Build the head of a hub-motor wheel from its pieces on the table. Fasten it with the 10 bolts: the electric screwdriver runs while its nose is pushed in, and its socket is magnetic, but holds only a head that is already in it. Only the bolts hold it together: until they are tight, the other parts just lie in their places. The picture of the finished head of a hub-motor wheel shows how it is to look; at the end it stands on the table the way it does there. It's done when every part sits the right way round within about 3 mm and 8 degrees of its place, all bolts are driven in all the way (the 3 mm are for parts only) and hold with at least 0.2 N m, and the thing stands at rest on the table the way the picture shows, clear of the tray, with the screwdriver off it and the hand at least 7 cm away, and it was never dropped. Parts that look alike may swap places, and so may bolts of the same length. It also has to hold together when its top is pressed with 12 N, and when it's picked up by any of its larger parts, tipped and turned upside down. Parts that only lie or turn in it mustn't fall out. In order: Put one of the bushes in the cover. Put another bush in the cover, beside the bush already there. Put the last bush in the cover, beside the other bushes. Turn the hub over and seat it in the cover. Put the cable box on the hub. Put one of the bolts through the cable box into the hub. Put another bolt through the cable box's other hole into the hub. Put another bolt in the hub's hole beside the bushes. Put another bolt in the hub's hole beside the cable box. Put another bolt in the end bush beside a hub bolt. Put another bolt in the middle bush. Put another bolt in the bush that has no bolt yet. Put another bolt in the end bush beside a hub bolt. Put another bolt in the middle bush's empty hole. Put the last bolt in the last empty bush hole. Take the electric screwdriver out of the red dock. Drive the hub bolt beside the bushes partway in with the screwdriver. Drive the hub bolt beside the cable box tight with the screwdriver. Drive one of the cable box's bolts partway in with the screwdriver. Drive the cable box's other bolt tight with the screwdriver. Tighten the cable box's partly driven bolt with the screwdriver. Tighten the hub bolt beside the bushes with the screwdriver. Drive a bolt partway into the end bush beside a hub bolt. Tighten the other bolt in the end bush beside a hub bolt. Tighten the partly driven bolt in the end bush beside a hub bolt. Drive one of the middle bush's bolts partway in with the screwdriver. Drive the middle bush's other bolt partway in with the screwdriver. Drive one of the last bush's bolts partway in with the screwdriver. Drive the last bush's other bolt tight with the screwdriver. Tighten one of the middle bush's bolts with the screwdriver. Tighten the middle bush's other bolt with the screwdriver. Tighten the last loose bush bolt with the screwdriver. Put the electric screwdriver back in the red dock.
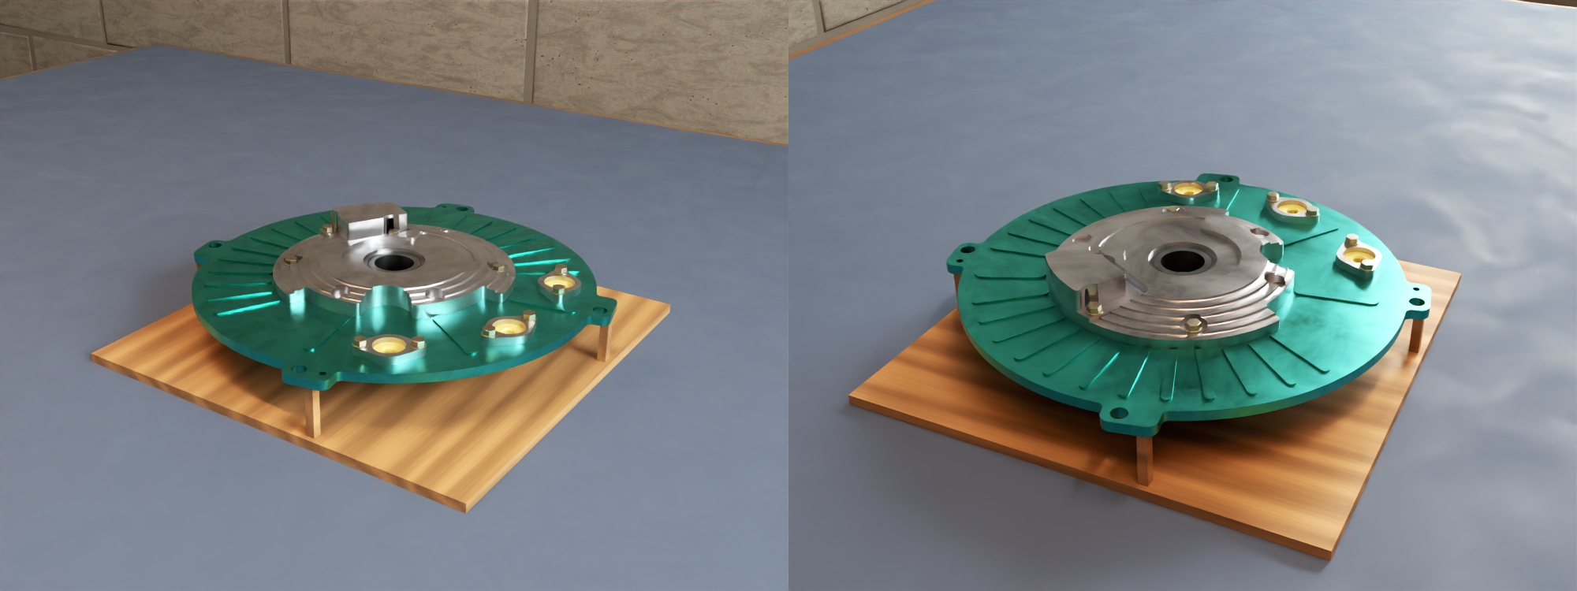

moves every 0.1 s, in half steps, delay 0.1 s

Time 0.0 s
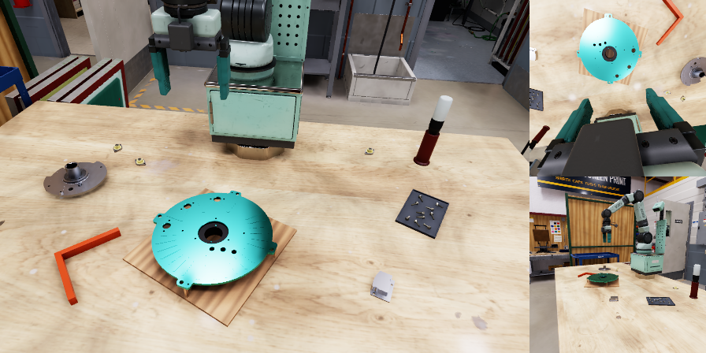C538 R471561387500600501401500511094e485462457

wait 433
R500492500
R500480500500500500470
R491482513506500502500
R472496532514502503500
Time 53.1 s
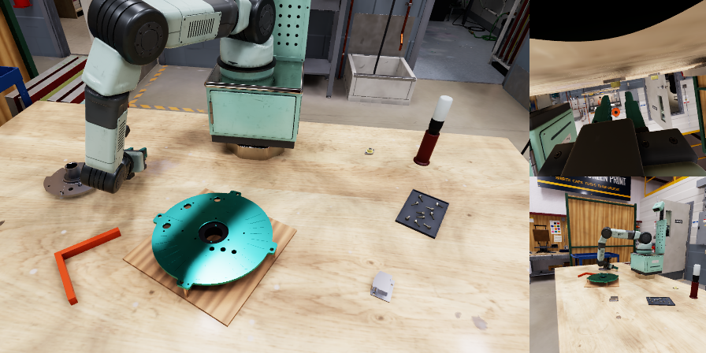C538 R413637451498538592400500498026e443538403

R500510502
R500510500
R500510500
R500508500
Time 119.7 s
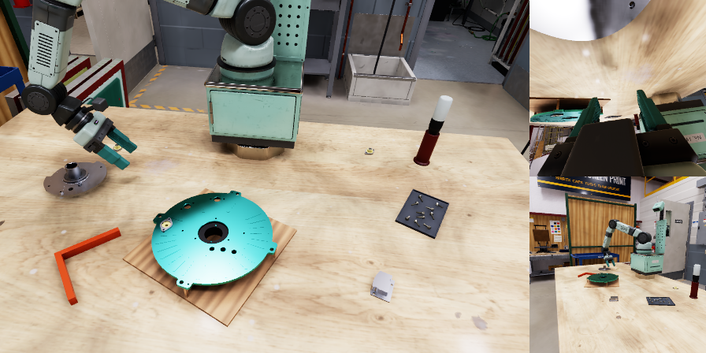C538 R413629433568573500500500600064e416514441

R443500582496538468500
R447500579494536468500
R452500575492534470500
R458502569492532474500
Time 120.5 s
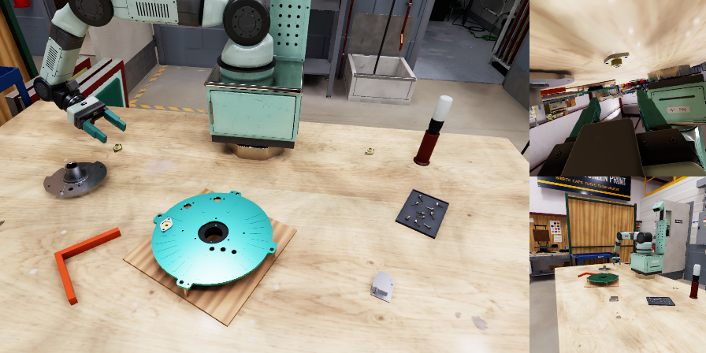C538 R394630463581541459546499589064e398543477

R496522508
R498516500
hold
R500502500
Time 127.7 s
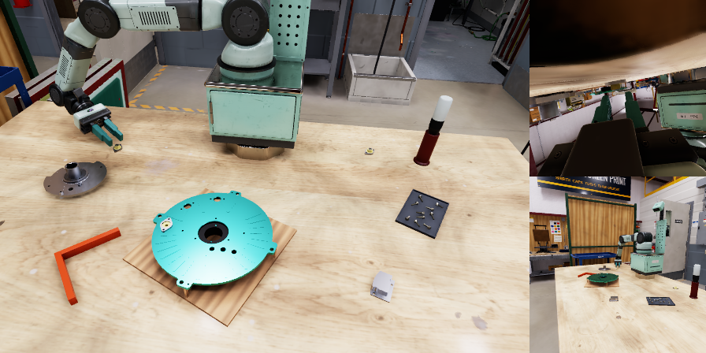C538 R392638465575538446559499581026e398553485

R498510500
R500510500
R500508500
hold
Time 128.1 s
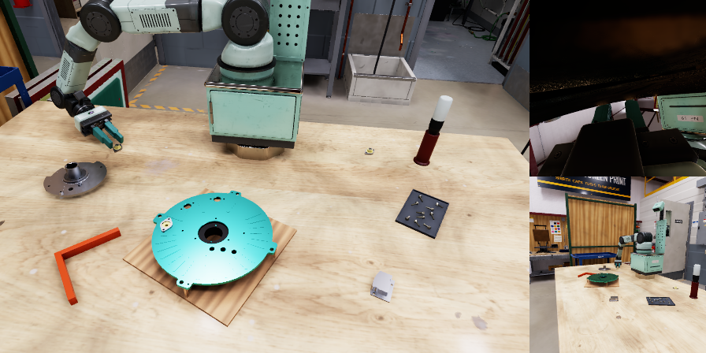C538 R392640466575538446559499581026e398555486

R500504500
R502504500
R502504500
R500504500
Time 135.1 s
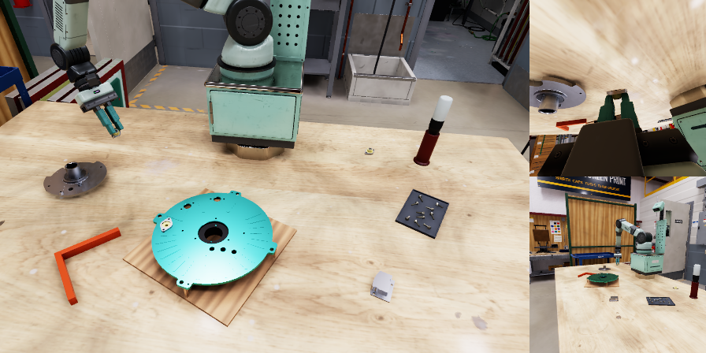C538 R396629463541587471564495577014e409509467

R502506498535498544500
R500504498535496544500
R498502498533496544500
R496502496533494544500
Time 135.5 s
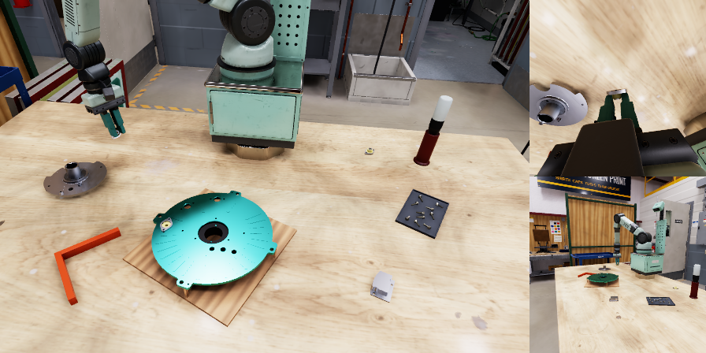C538 R396630462511599496564496576014e420498454

R496506498531492544500
R496514498527492542500
R496520496524492539500
R496528498522494533500
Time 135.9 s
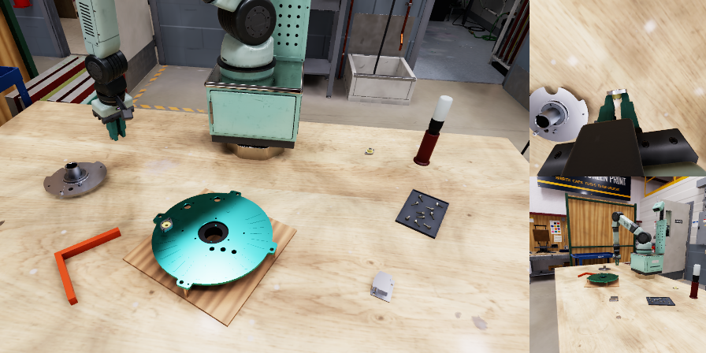C538 R395632462479596518561499579014e426496445

R496532498516494525500
R498534498509496517500
R500534498505498510500
R500528498
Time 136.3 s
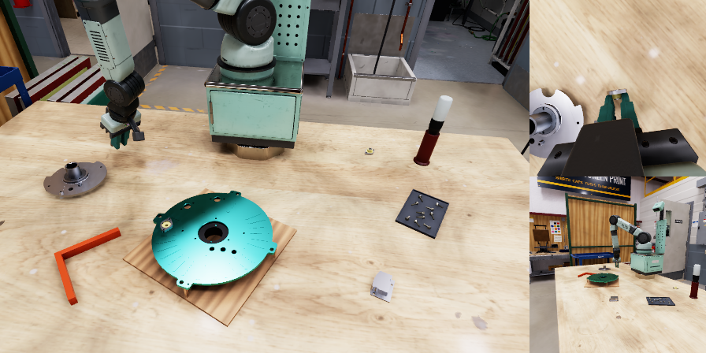C538 R395639461463589526558500581014e422504439

R498518500
hold
R500502500
hold
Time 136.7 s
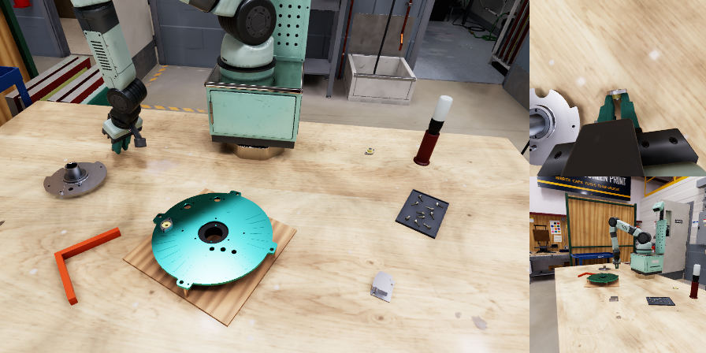C538 R394643461462589527558500581014e420509438

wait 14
R500504500502498500500
R500506500
R500506500
R500506500
R500506500
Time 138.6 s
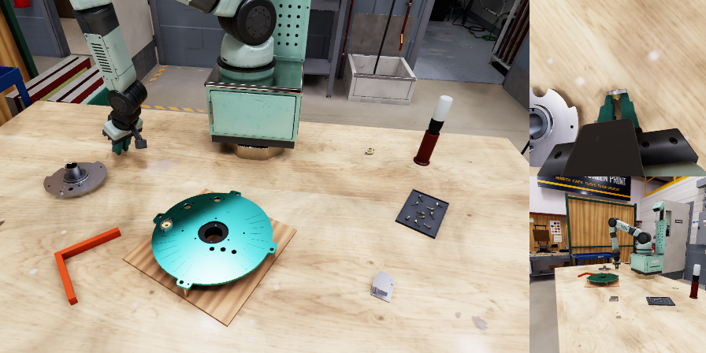C538 R394644461462588527557500582014e420510437

R500504500
R500504500
hold
R500504500
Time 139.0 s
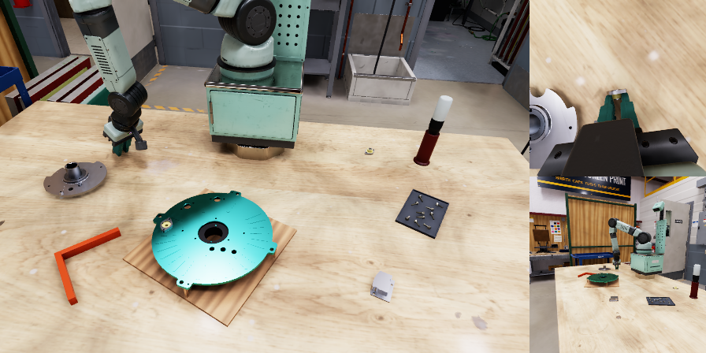C538 R394645461462588527557500582014e419511437

hold
R500500500
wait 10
R500500500500500500515
hold
hold
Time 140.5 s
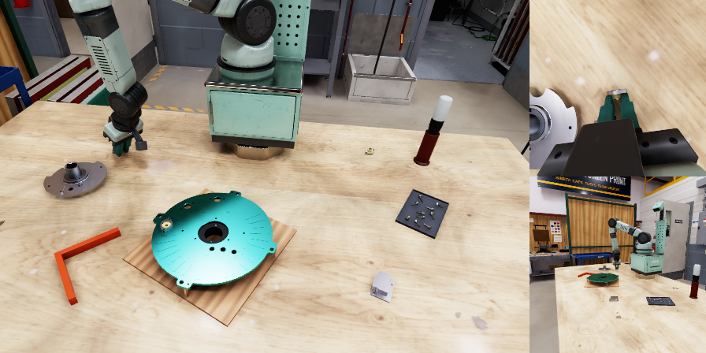C538 R395645461462588527557500582018e419511437

hold
hold
hold
hold
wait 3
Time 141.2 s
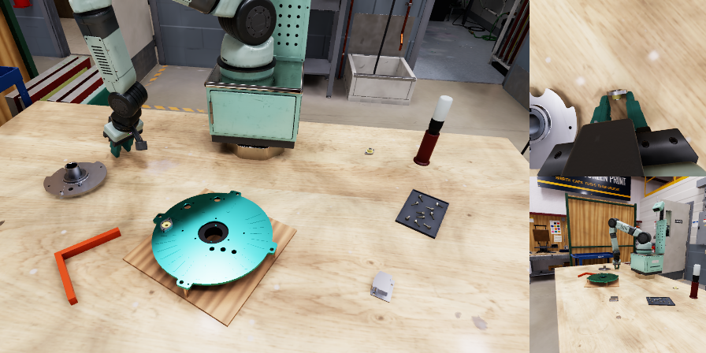C538 R394645461462588527557500582029e419511437

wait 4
R500490500
R498466500
R498450500
R500446500
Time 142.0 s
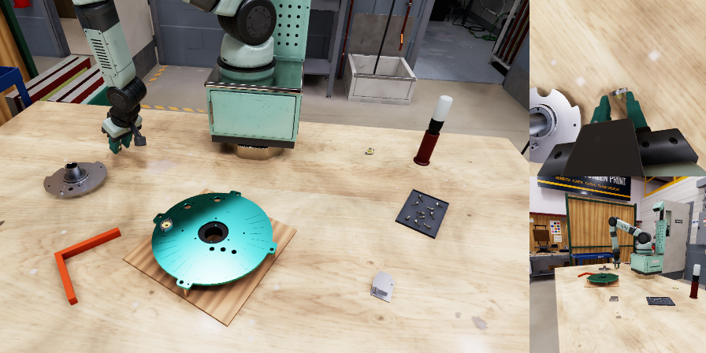C538 R394640461462588527557500582029e421508438

R502456498
R502478500
R500494500
hold
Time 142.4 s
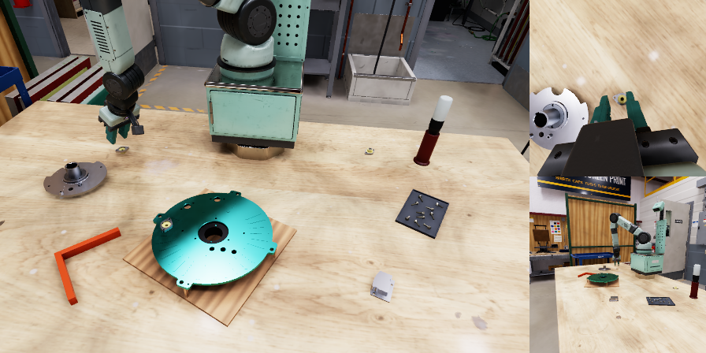C538 R395633461462589527557500582029e427500437

hold
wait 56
R500500500498496498500
R500500500496490494511
R500502500493482488500
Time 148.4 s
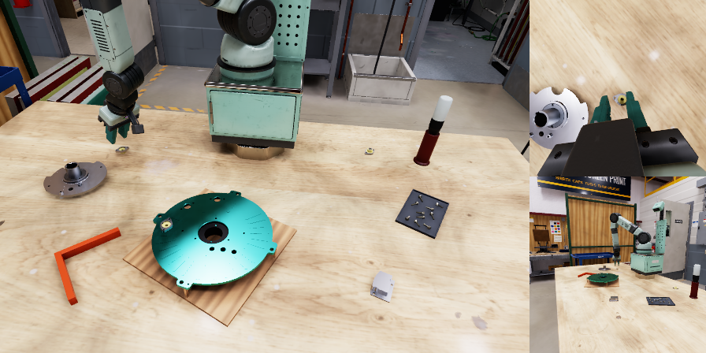C538 R394633461462589525556500583029e427499438

R500506498491474481500
R500508500489468477500
R500508500488462473500
R500508500490462473500
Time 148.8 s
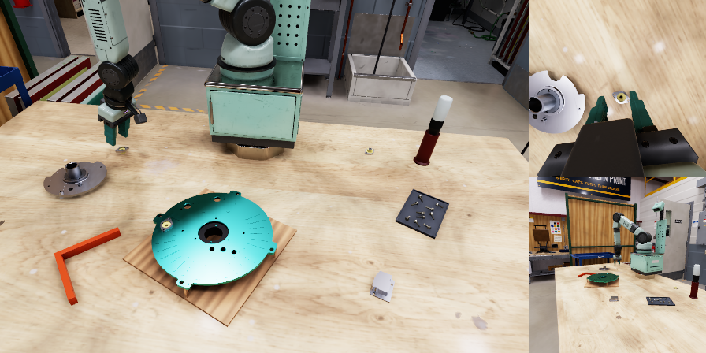C538 R395634461472595512537499593040e422497450

R502510502492462472500
R502512502494466474500
R502514502497470476500
R502518502497474478500
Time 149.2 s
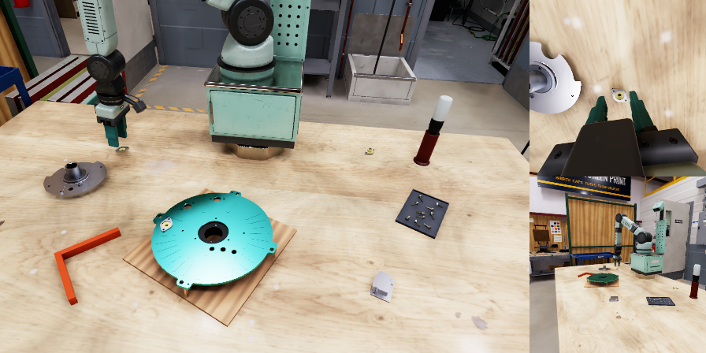C538 R395636461490600501511500599040e418497461

R500520502499480484500
R500526504499488490500
R500530502
R500524500
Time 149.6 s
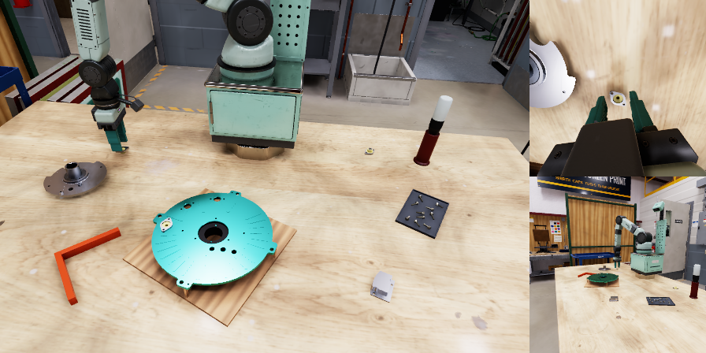C538 R395641462501600500498501600040e414502464

R500516500
hold
hold
hold
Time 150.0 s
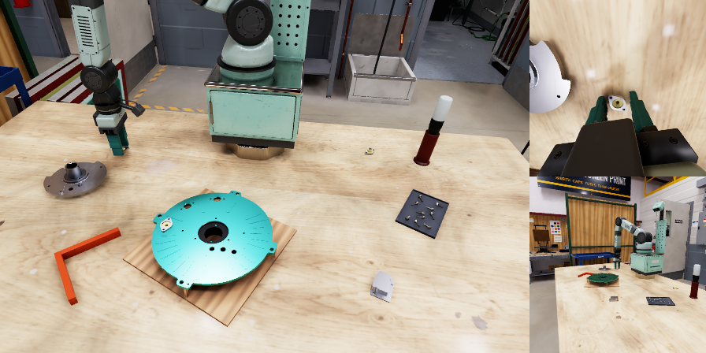C538 R395644462501600499498501600040e412505464

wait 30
R500500500500500500460
hold
hold
hold
hold
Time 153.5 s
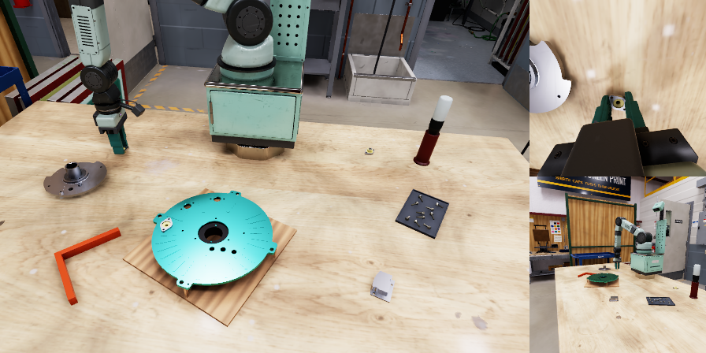C538 R395644462501600499498501600026e412505464

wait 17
R500496500
R500486500
R502470494
R507450478502498500500
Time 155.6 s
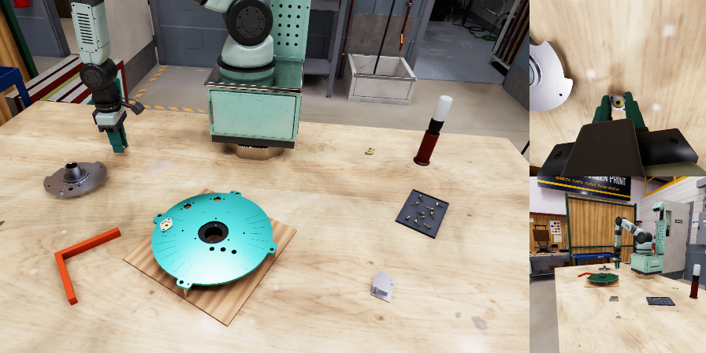C538 R395642462501600499498501600026e413504464

R514438459
R519436441500498500500
R528438426500496500500
R535448422500496498500
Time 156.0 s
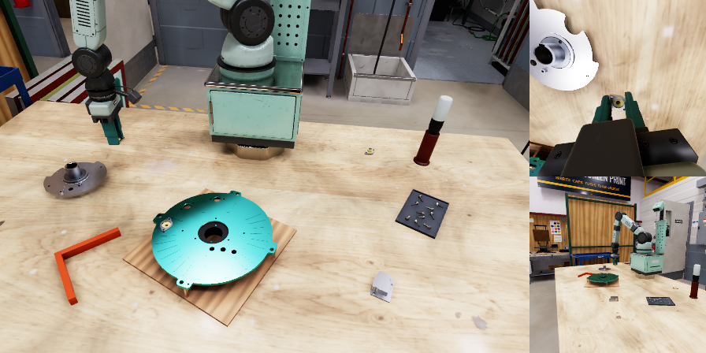C538 R399628451500600500496500600026e422493457

R543458417500496498500
R553470415500496500500
R563482414500496500500
R567492416500496500500
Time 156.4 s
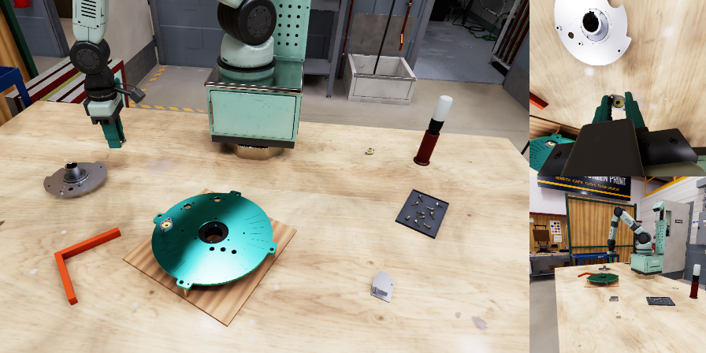C538 R409620433500600500493500600026e436486445

R567500422500494500500
R569500420
R567502422500496500500
R570504424500496500500
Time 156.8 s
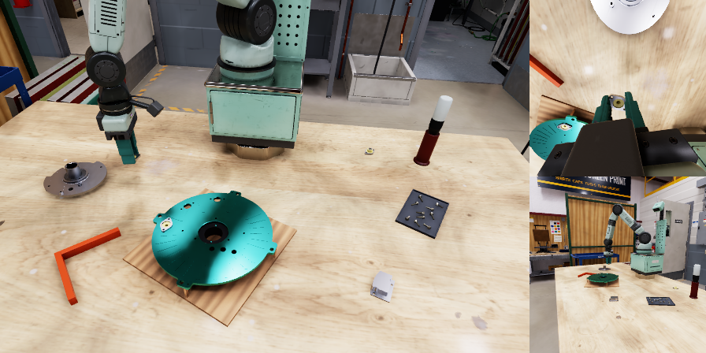C538 R423620416500600501490499599026e448485433

R572506430500496498500
R576512437500496498500
R579516447500496500500
R578518459498496500500
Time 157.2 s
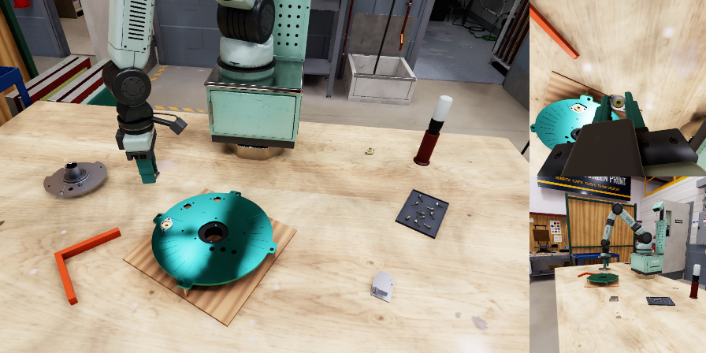C538 R439622401501600501487499599026e460487422

R570520472498496500500
R561522478500496500500
R551524485
R535526490
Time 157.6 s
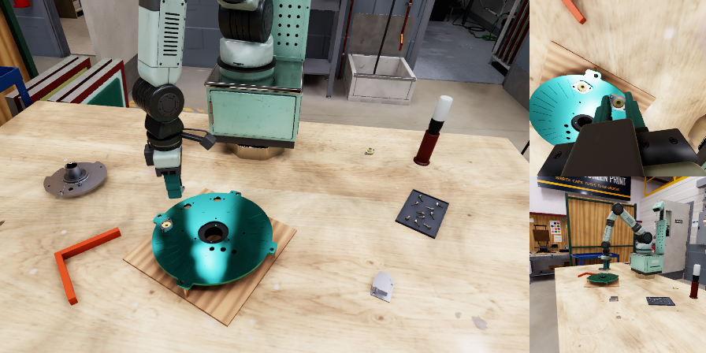C538 R454626395500600501484499599026e470490415

R520524493
R508520496
R502514498
hold
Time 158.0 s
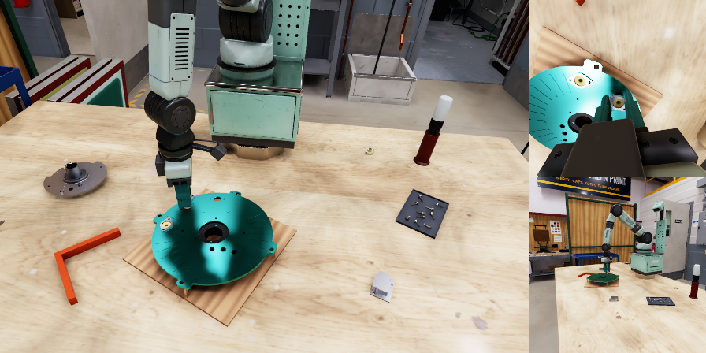C538 R458631393500600501484499599026e471494411

hold
hold
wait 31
R500504500498498500500
R498506500
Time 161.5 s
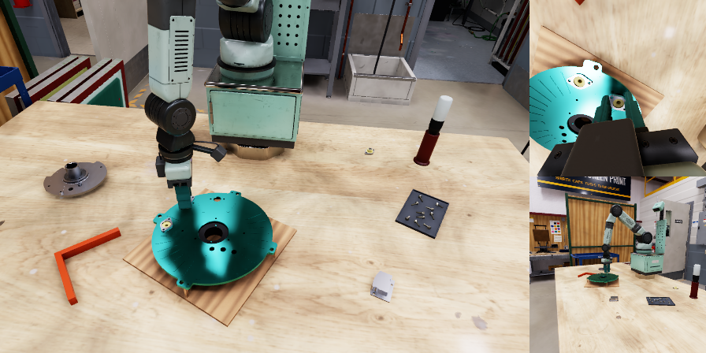C538 R458632393500600501484499599026e471494411

R498508500498500498500
R500508500
R502508500
R502508500
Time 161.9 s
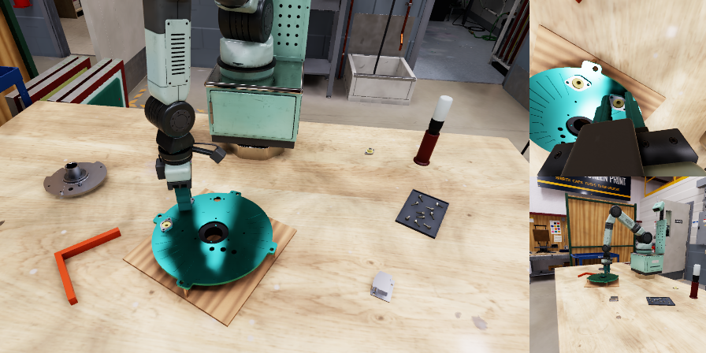C538 R458634393501600500483501599026e468495411

R502508500
R502506500500500500500
R502506500
R502506498
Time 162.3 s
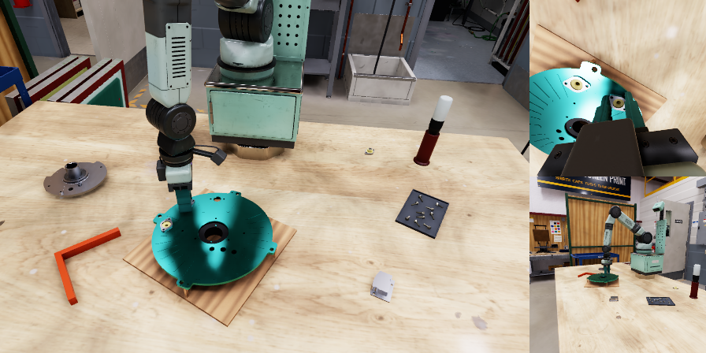C538 R458635393501600500483500599026e467496410

R502506498
R500500500
hold
hold
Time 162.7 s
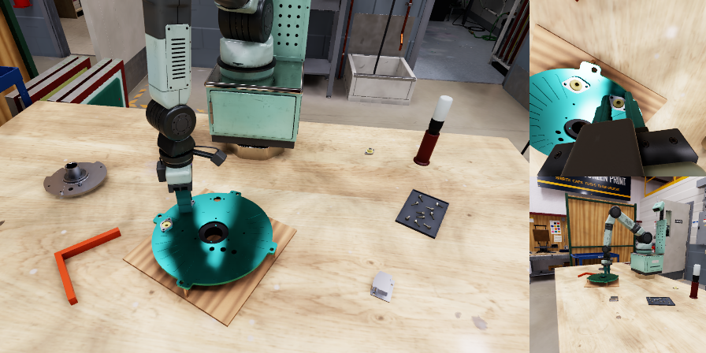C538 R458635393501600500483500599026e467497410

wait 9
R502498498500500500515
R502498498500500500505
hold
hold
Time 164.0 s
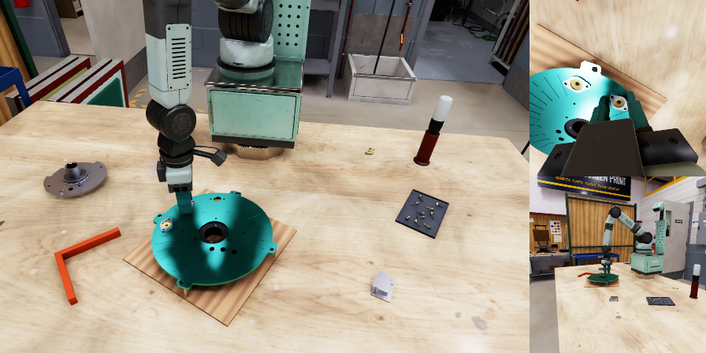C538 R458635393501600500483500599031e468497410

hold
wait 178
R498488500
R502474502500500500533
R528470504502494496500
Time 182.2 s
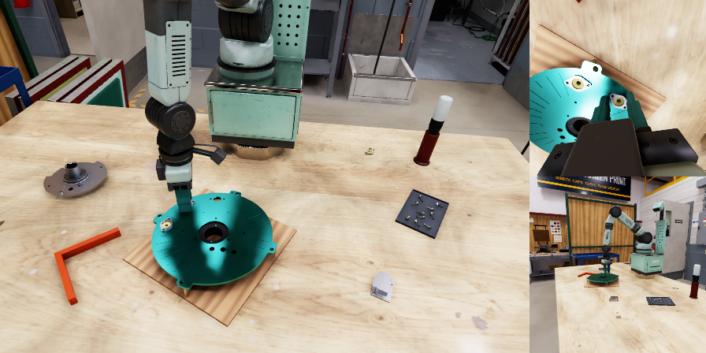C538 R458633393501600500483500599031e468496410

R559470509506486492500
R587480513509478487500
R603490516513474483500
R607498522513474483500
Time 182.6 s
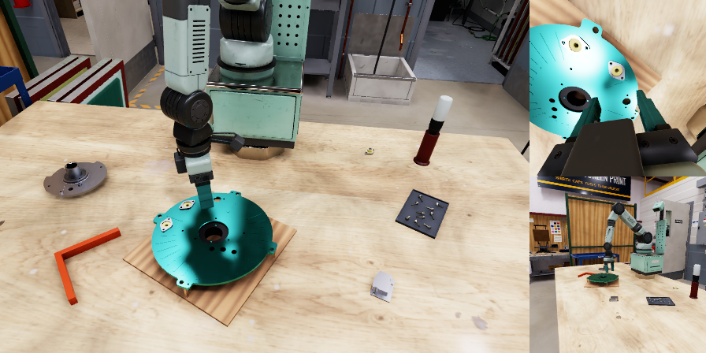C538 R472628395508600505471497596064e475491413

R608502528513472483500
R606502532515470483500
R604500534517470481500
R602502538517470481500
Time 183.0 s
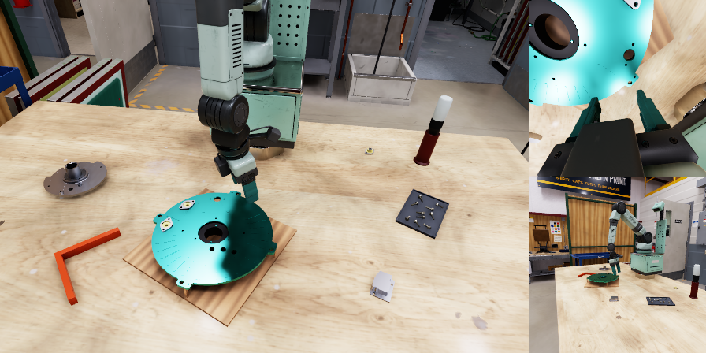C538 R496628401518597518451493587064e484492411

R603504544519470483500
R599504546519470483500
R599504548519468483500
R599502552521468483500
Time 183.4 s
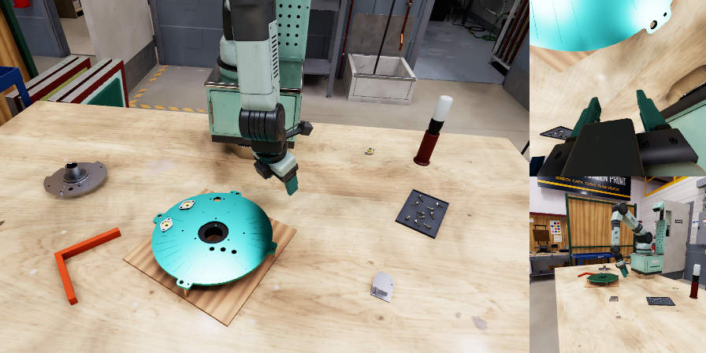C538 R518629411524590536431489572064e492496407

R598500556521468483500
R594502559521468483500
R592502561521470485500
R588500563523470487500
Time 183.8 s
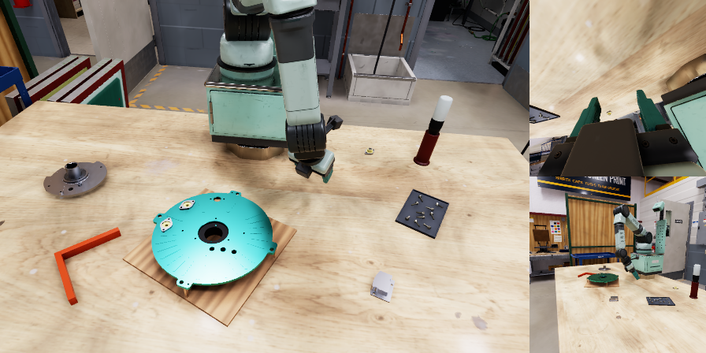C538 R539629423523580556414489551064e503503404

R586500567523470487500
R580502569521472487500
R580502571521472489500
R576500572521472489500
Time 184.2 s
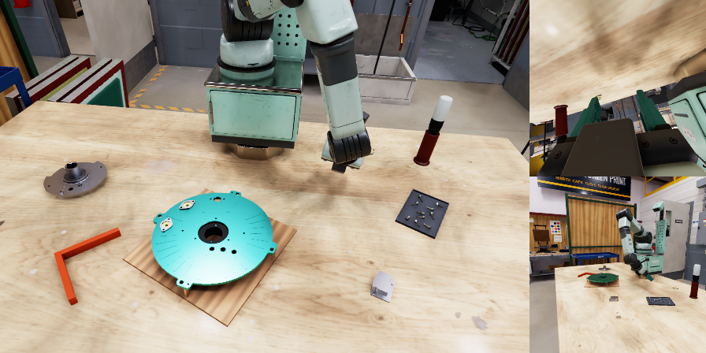C538 R557629438515567573405491528064e516513401

R573498576523472489500
R569498578521474491500
R567498578522476493500
R558500573520480493500
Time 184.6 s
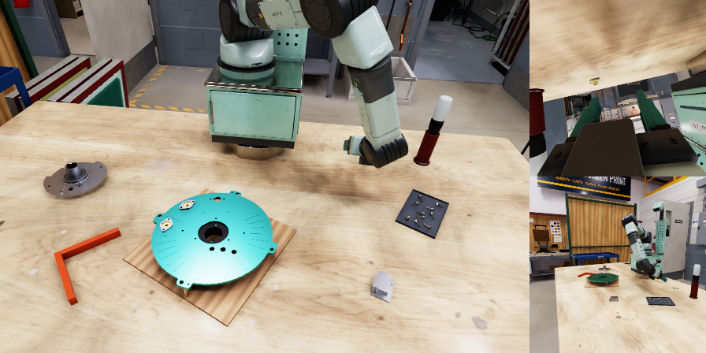C538 R573628454503553584400495507064e531524403

R550502569518482495500
R544506560514484497500
R539508550512486497500
R528514536510490497500
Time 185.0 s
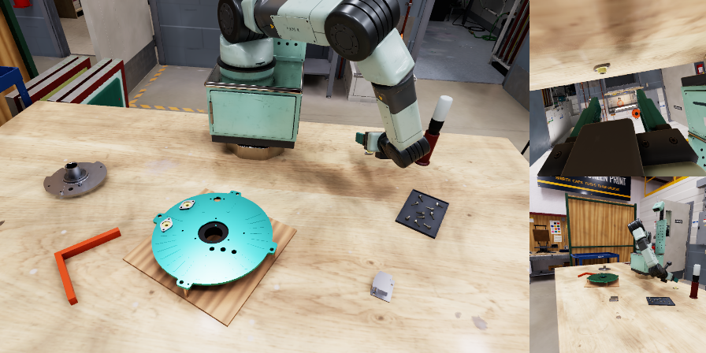C538 R584629468492543590400499492064e543535408

R520520525508494498500
R511520513
R502516506
R500510500500500500500
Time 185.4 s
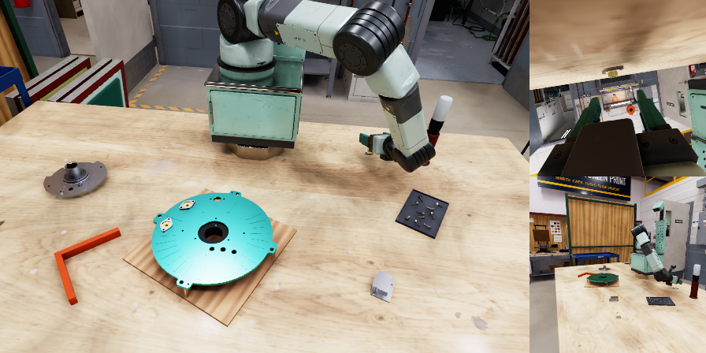C538 R587633473489538592401500488064e549542411

hold
hold
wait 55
R500500500500500500462
R500504500500502500500
